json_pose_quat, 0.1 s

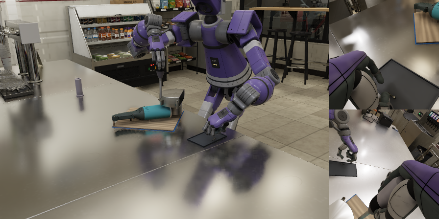R 522 -7 279, 1 4 -100, 72 70 3, 29, tips 14 22 124, 24 65 125, 8 67 126, -10 43 55. L 562 310 33, -21 -24 -95, -82 56 4, 11, tips 17 -29 106, 18 -65 108, 7 -44 74, -10 -40 66. Base. Camera 1578 892 572, -72 -60 -34, -63 77 -2
{"right": {"position": [0.522, -0.007, 0.279], "rotation": [0.006, -0.388, -0.921, -0.021], "gripper": 0.029, "thumb": [0.014, 0.022, 0.124], "index": [0.024, 0.065, 0.125], "middle": [0.008, 0.067, 0.126], "ring": [-0.010, 0.043, 0.055]}, "left": {"position": [0.562, 0.310, 0.033], "rotation": [0.151, 0.463, -0.871, 0.059], "gripper": 0.011, "thumb": [0.017, -0.029, 0.106], "index": [0.018, -0.065, 0.108], "middle": [0.007, -0.044, 0.074], "ring": [-0.010, -0.040, 0.066]}, "base": [0.000, 0.000, 0.000]}

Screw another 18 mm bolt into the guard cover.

{"right": {"position": [0.522, -0.007, 0.280], "rotation": [0.006, -0.388, -0.921, -0.020], "gripper": 0.014, "thumb": [0.017, 0.053, 0.114], "index": [0.022, 0.051, 0.120], "middle": [0.006, 0.051, 0.120], "ring": [-0.010, 0.043, 0.056]}, "left": {"position": [0.561, 0.310, 0.033], "index": [0.018, -0.065, 0.107], "ring": [-0.010, -0.040, 0.065]}}
